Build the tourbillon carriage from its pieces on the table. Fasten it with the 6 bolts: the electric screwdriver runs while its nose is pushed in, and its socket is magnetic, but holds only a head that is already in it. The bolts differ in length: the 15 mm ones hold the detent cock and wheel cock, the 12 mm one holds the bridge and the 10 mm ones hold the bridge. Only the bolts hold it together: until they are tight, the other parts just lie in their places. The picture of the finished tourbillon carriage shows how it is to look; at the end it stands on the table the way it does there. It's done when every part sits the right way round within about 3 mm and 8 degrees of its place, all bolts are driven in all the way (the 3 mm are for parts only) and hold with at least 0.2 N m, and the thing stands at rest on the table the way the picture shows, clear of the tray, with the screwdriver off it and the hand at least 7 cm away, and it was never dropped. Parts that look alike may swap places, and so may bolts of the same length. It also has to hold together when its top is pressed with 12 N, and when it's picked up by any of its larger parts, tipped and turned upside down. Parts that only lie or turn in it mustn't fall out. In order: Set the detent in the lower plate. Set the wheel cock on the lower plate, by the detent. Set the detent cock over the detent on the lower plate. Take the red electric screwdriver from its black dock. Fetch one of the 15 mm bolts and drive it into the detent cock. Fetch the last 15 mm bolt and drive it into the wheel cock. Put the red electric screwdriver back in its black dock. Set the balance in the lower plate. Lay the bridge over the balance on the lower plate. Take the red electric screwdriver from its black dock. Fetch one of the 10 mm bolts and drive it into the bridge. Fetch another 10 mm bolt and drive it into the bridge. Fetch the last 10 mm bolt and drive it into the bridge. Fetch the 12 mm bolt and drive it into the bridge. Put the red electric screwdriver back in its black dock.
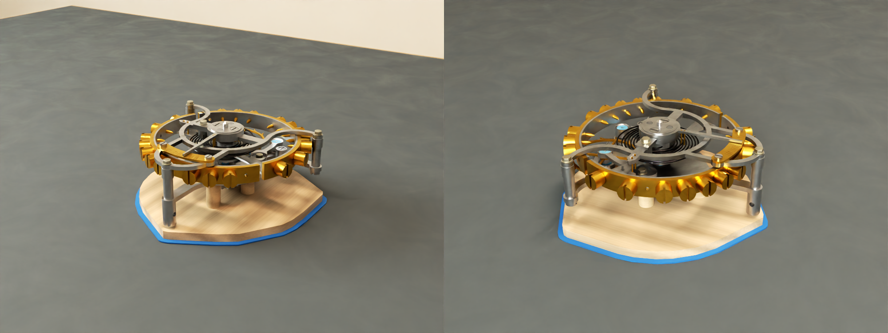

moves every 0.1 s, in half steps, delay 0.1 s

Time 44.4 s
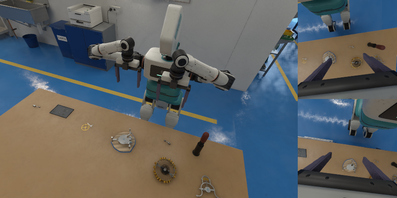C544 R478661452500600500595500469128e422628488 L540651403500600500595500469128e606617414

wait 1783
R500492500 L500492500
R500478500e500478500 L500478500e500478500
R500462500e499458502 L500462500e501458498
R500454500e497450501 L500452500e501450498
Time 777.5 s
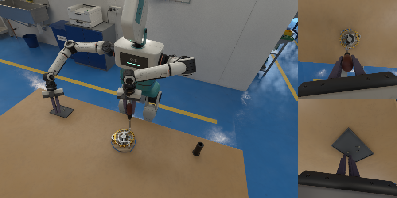C544 R347736448517587453595500533010e359650546 L484686412500600500401500510035e557606426

hold
L499500502
hold
L497500501
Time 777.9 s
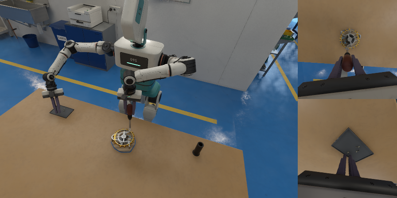C544 R347736448517587453595500533010e359650546 L484687413500600500400500510035e557606426

hold
hold
L501500498
hold
hold
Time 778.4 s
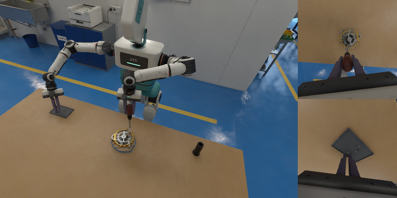C544 R347736448516587453595500533010e359650546 L484687412500600500401500510035e557606426

hold
L500500500
L500502500
L500502500
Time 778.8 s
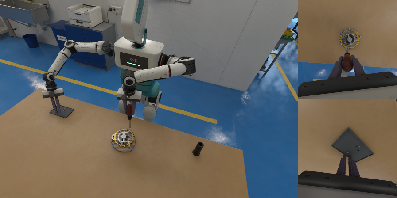C544 R347736448516587453595500533010e359650546 L484687412500600500400500510035e557606426

L499502502
hold
L500500500
hold
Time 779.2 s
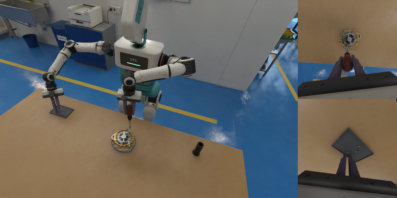C544 R347736448517587453595500533010e359650546 L484688412500600500400500510035e557607425

L501498498
L503498499
L502498501
L499498502
L497500501
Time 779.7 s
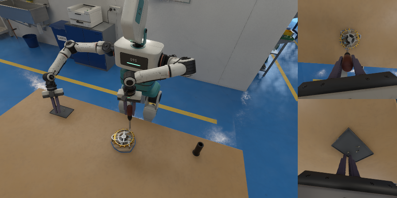C544 R347736448516587453595500533010e359650546 L484688412500600500400500510035e557607425

L497500501
L500500500
hold
hold
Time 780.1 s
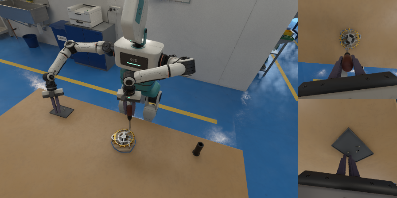C544 R347736448516587453595500533010e359650546 L484688412500600500400500510035e557607425

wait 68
L500502500
L500504500
L500508500
hold
L500508500
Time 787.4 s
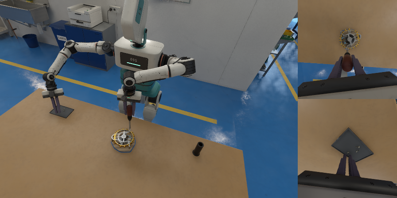C544 R347736448516587453595500533010e359650546 L484689412500600500400500510035e556607425

hold
hold
hold
hold
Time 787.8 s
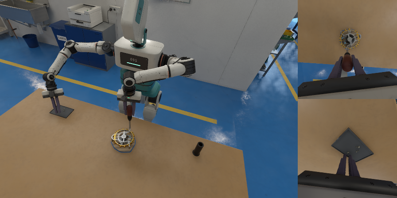C544 R347736448516587453595500533010e359650546 L484689412500600500400500510035e556607425

hold
hold
L500508500e505518491
hold
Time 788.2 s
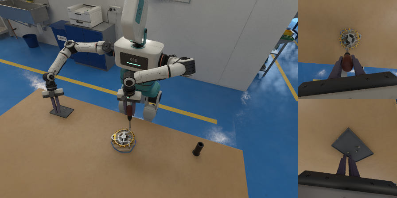C544 R347736448517586453595500533010e359650546 L484689412500600500400500510035e556607425

hold
hold
R498504499504510500500 L500508500
R498508499509522501500
